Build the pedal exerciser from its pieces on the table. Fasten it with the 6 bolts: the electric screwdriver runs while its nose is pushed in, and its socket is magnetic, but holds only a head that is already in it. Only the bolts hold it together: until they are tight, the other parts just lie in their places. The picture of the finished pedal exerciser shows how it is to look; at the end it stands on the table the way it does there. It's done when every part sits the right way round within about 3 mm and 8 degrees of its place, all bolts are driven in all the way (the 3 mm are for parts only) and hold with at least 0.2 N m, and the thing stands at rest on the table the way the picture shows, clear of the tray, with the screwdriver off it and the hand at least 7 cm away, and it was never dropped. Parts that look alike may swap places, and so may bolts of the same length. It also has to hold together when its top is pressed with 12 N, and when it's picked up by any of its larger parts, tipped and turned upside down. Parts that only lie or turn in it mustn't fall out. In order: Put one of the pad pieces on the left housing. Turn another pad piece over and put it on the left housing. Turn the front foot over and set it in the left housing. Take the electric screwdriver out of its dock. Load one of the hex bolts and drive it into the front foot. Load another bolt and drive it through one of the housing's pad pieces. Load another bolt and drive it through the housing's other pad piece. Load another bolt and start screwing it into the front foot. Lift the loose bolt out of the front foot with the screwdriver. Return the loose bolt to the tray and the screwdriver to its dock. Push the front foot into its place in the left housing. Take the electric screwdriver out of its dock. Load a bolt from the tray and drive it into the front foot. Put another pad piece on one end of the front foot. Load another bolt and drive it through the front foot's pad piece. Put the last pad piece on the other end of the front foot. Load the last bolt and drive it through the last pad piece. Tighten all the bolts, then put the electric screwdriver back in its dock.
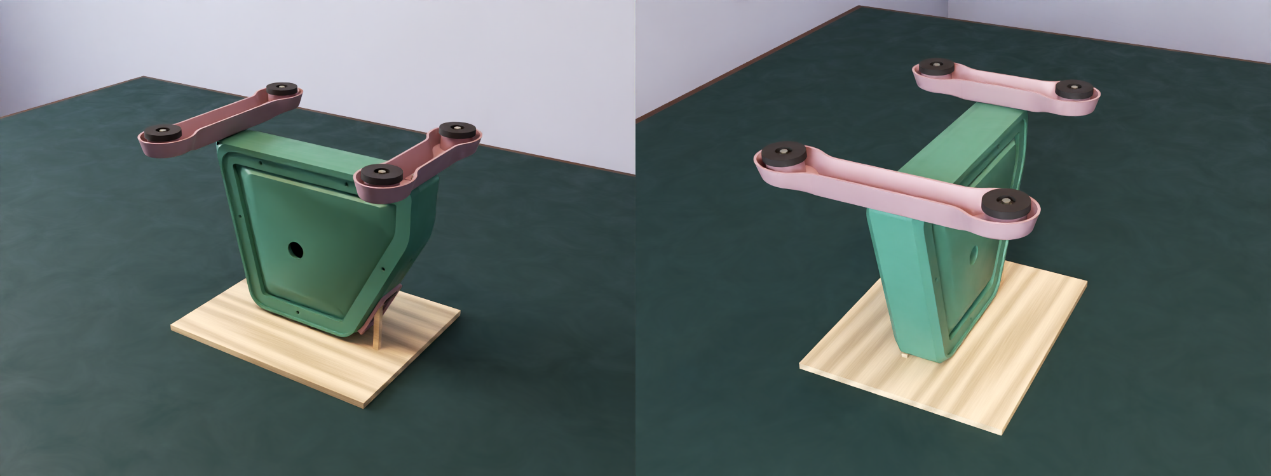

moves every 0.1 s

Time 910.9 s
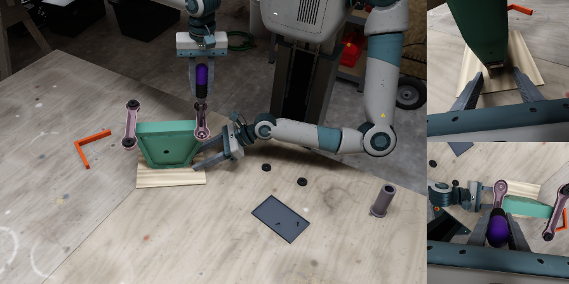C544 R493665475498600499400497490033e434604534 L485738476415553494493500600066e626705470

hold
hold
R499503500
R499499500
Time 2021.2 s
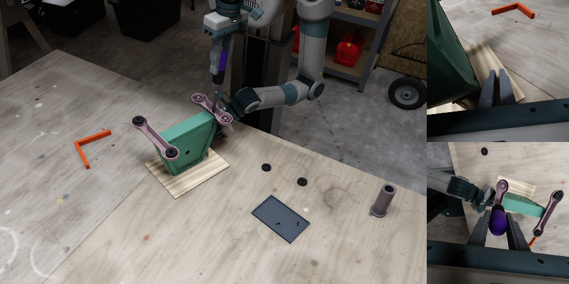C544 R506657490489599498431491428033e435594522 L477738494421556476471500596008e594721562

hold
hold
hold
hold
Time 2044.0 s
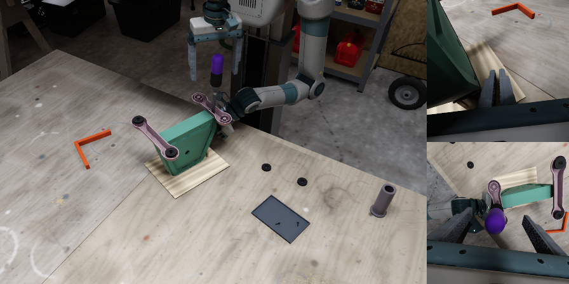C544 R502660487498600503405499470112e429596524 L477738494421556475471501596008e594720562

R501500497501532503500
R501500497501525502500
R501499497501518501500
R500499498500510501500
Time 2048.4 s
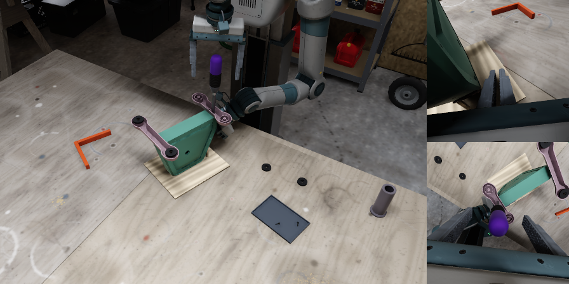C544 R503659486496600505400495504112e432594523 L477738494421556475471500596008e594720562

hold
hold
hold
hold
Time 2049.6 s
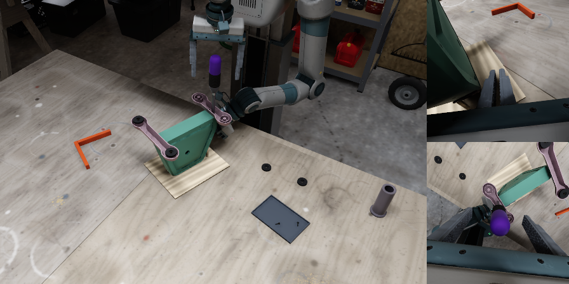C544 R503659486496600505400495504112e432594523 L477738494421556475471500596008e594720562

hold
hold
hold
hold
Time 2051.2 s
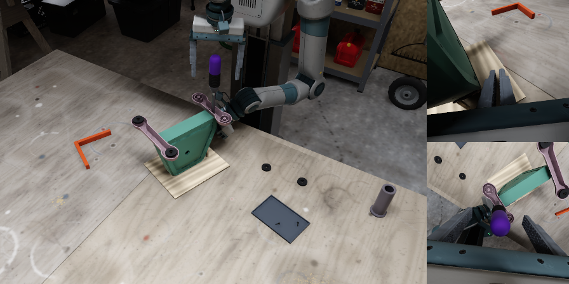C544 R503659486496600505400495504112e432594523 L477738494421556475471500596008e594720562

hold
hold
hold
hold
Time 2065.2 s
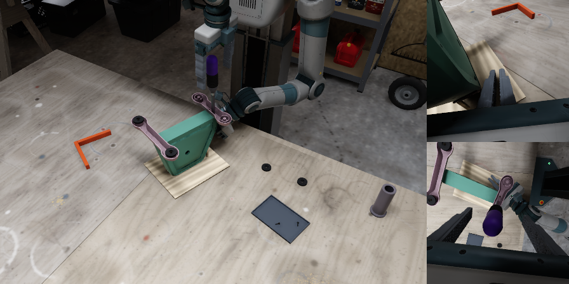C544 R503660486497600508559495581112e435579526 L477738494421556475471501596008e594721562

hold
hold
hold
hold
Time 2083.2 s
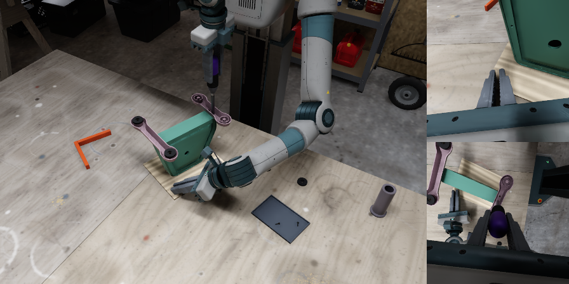C544 R502659485500600509559493580033e433579527 L472738446428563528537500593008e582697486

hold
hold
hold
hold
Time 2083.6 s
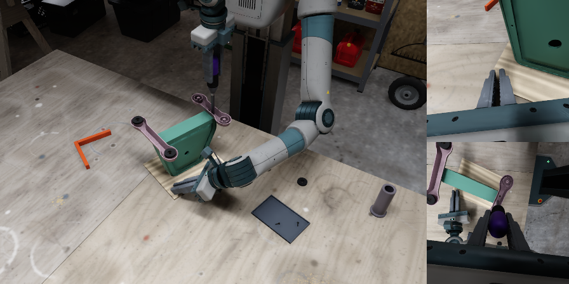C544 R502659485500600509559493581032e433579527 L472738446428563528536500593008e582697486

hold
R500501502
R500500501
hold
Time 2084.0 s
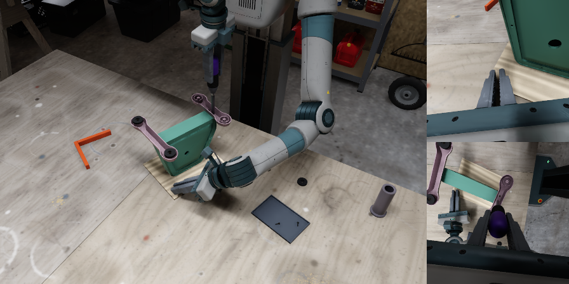C544 R502659485500600509559493580033e433579527 L472738446428563528536500593008e582697486

hold
hold
hold
hold
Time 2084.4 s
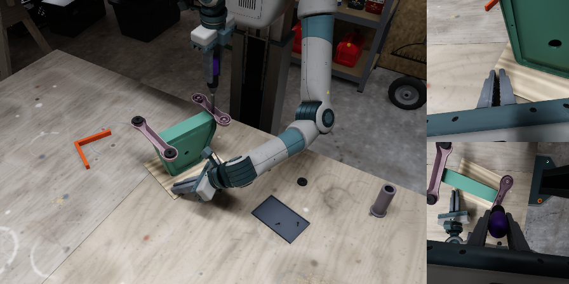C544 R502659485500600509559493580033e433579527 L472738446428563528536500593008e582697486

hold
R499501502
hold
hold
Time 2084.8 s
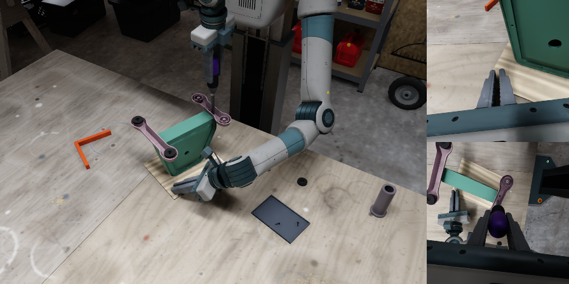C544 R502659485500600509559493580033e433579527 L472738446428563528536500593008e582697486

R500500502 L501508502
L501510502
L501513502
L501516503
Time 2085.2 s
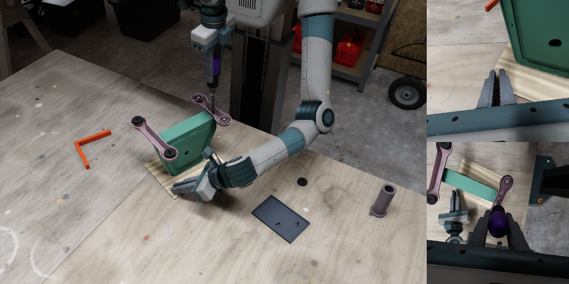C544 R502659485500600508559493580032e433579527 L472738446427563528536501593008e582697486

L501519503e494505505
R498501500 L502522504
hold
hold
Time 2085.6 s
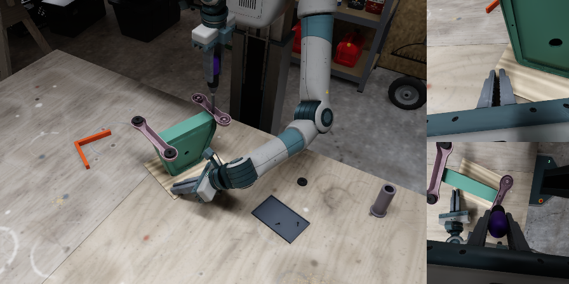C544 R502659485500600508559494581033e433579527 L471738445426561528536501593008e581698487

hold
hold
hold
hold
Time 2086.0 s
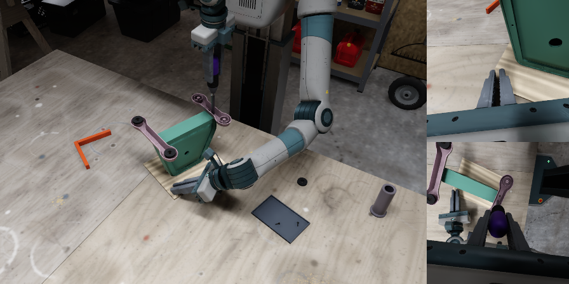C544 R502659485500600508559493581033e433579527 L471738445426561528536501593008e581698487

hold
hold
hold
hold
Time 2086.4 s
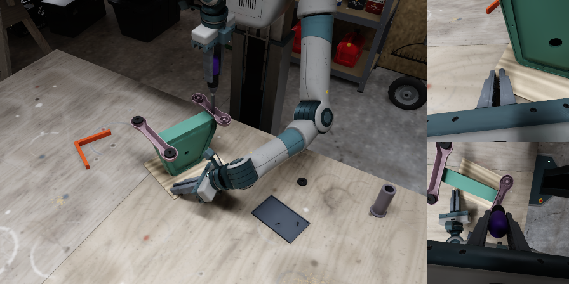C544 R502659485500600508559494581033e433579527 L471738445426561528536501593008e581698487

hold
hold
L502523504
R500502501 L502524504
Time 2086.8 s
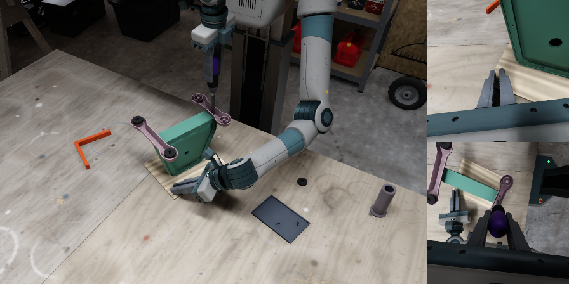C544 R502659485500600508559494581033e433579527 L471738445426561528536501593008e581698487

R499501500 L502525504
L502526504
L503527504
L503528505
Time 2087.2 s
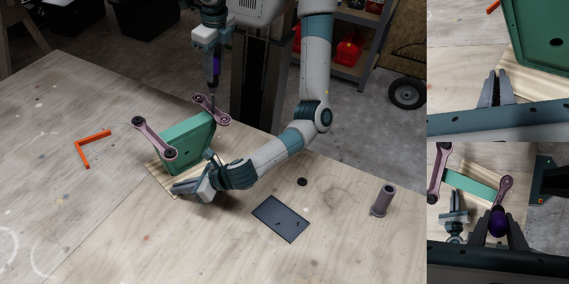C544 R502659485500600508559493580033e433579527 L471738445425560528536502593008e581698487

R499502501
hold
R500501501
hold
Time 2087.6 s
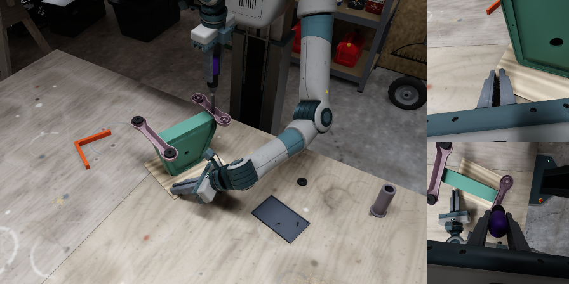C544 R502659485500600508559494580033e433579527 L471738445425560528536502593008e581698487

hold
hold
hold
hold
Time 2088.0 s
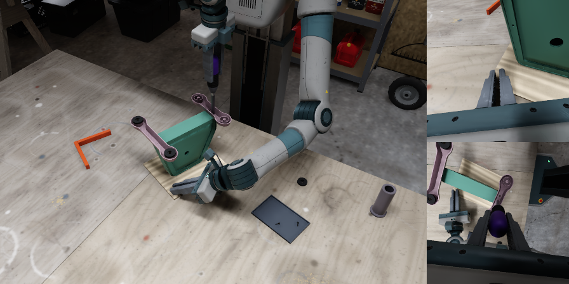C544 R502659485500600508559494581033e433579527 L471738445425560528536502593008e580698487

hold
hold
hold
hold
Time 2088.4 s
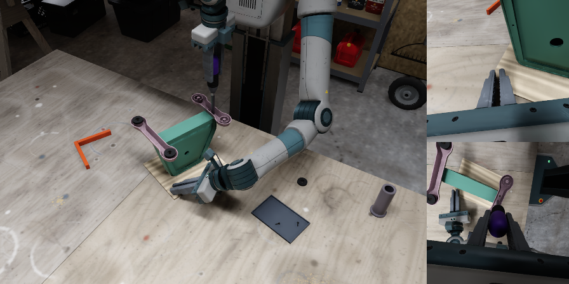C544 R502659485500600508559494580033e433579527 L471738445425560528536502593008e580698487

hold
hold
hold
hold
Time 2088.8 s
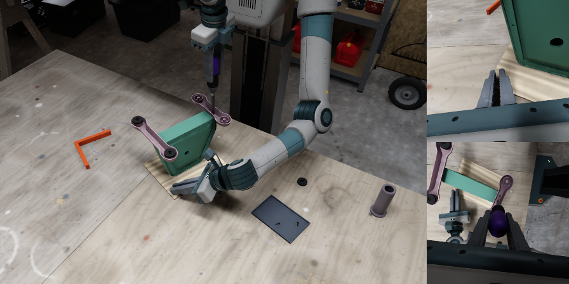C544 R502659485500600508559494581033e433579527 L471738445425560528536502593008e581698487

hold
hold
hold
hold
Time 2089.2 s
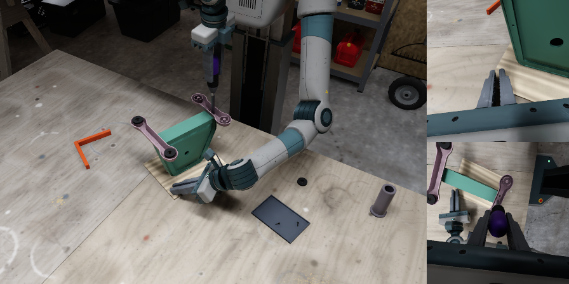C544 R502659485500600508559494581033e433579527 L471738445425560528536502593008e580698487

hold
hold
hold
hold
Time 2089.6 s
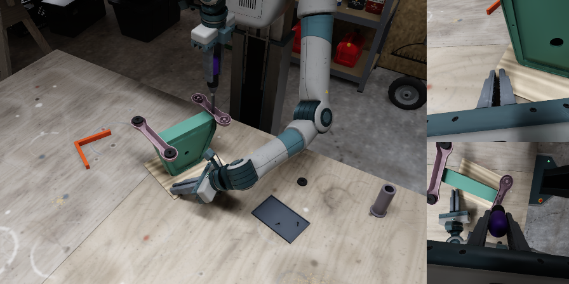C544 R502659485500600508559494580033e433579527 L471738445425560528536502593008e580698487

hold
hold
hold
R499502500
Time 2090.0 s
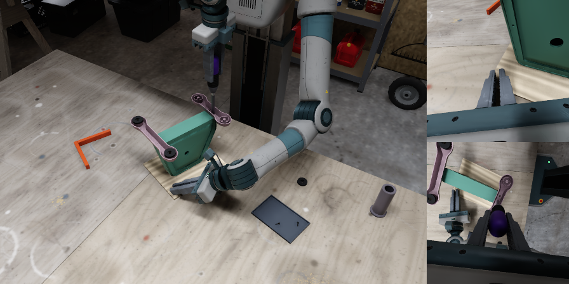C544 R502659485500600508559494581032e433579527 L471738445425560528536502593008e581698487

hold
hold
hold
hold
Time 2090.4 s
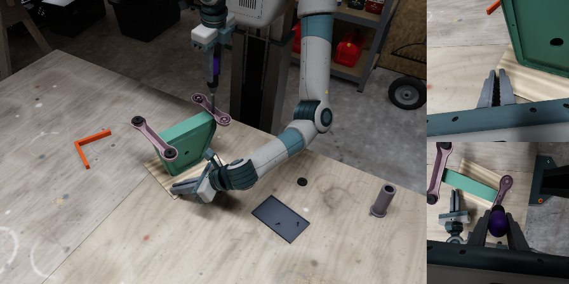C544 R502659485500600508559494581033e433579527 L471738445425560528536502593008e580698487

hold
hold
hold
hold
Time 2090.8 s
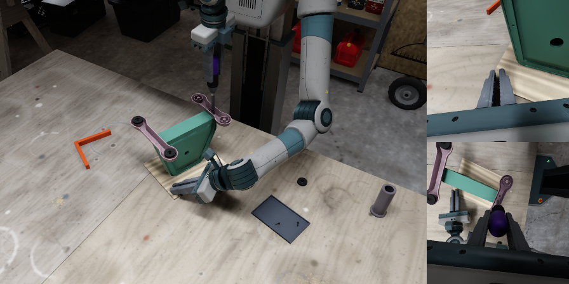C544 R502659485500600508559494580033e433579527 L471738445425560528536502593008e580698487

hold
hold
hold
hold
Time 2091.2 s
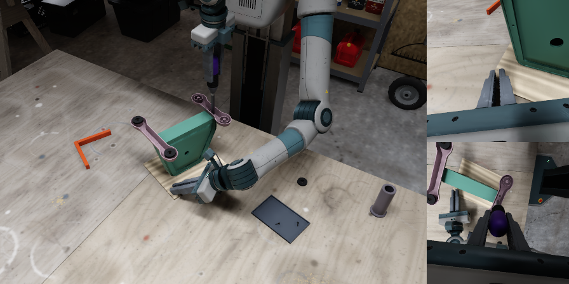C544 R502659485500600508559494581033e433579527 L471738445425560528536502593008e580698487

hold
hold
hold
hold
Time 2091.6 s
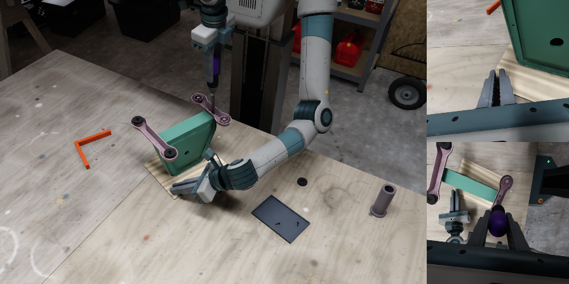C544 R502659485500600508559494580033e433579527 L471738445425560528536502593008e580698487

hold
hold
hold
hold
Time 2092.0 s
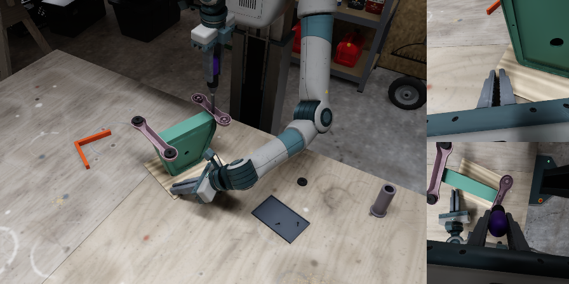C544 R502659485500600508559493580033e433579527 L471738445425560528536502593008e580698487

hold
hold
hold
hold
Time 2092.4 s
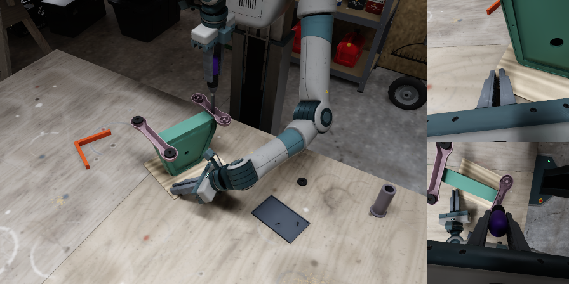C544 R502659485500600508559494581033e433579527 L471738445425560528536502593008e580698487

hold
hold
hold
hold
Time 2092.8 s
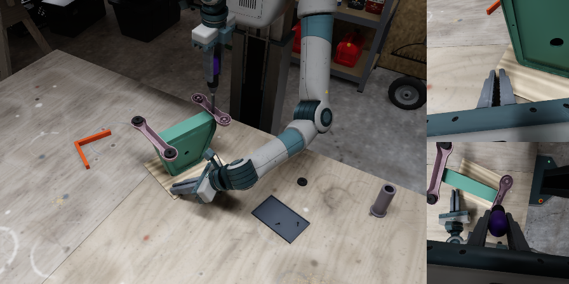C544 R502659485500600508559494581033e433579527 L471738445425560528536502593008e580698487

hold
R499503500
R499502501
hold
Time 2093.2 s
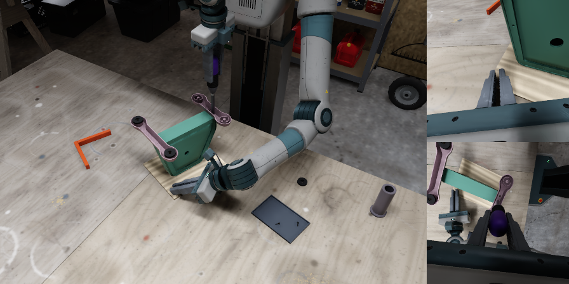C544 R502659485500600508559494581033e433579527 L471738445425560528536502593008e580698487

R500501501
R499502500
R499502500
hold
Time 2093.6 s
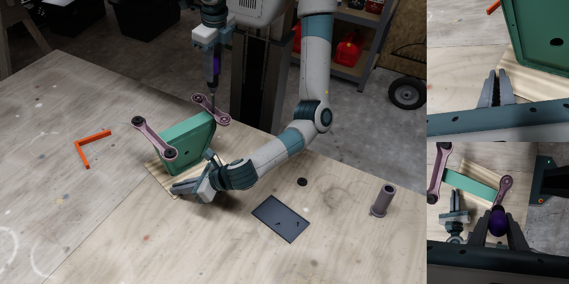C544 R502659485500600508559494581033e433579527 L471738445425560528536502593008e580698487

hold
hold
hold
hold
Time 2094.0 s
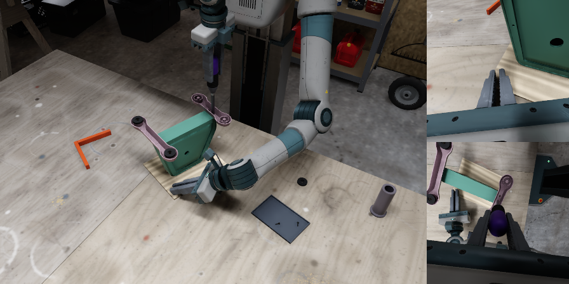C544 R502659485500600508559494580033e433579527 L471738445425560528536502593008e580698487

hold
hold
hold
hold
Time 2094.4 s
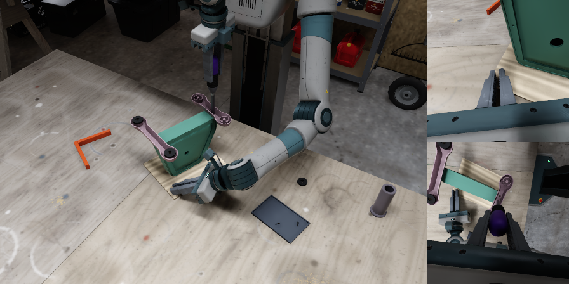C544 R502659485500600508559494581033e433579527 L471738445425560528536502593008e580698487

hold
hold
L504529505
L503530505
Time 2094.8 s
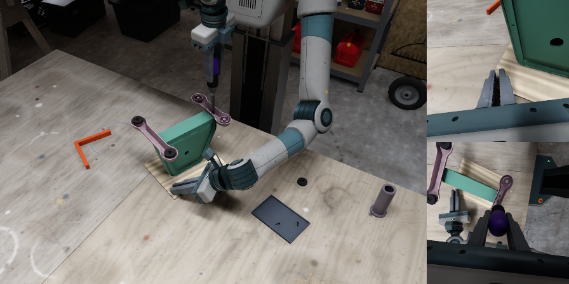C544 R502659485500600508559494581033e433579527 L471738445425560528536502593008e580698487

hold
L504531505
L504532505
L504533505
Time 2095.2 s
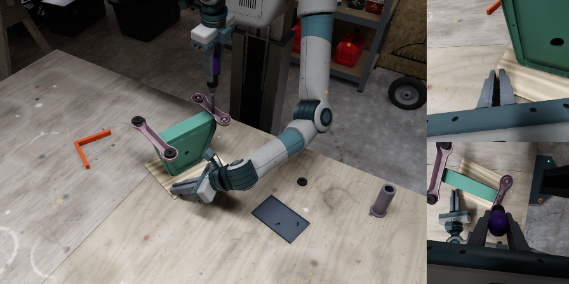C544 R502659485500600508559494580033e433579527 L471738445425559528536502593008e580698487

hold
L504533506
hold
hold
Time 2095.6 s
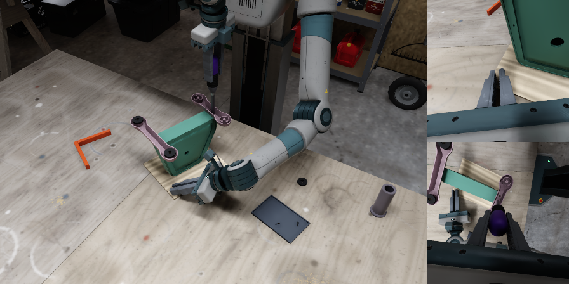C544 R502659485500600508559494581033e433579527 L471738445424559528536502593008e580698487

hold
hold
hold
hold
